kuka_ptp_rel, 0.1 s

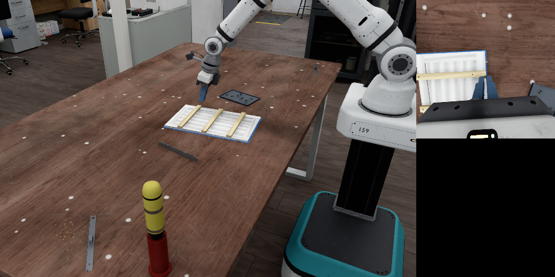R joints 81 46 93 -4 27 3, 150 -634 50, 1 -25 -97, -99 -15 3, 6. Torso joints 463. Base. Camera 1252 -32 603, -76 -40 -51, -46 89 0

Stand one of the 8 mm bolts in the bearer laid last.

PTP_REL {A1 -0.11, A2 -0.02, A3 0.37, A4 0.57, A5 -0.74, A6 0.14}
GRIP(5.3)
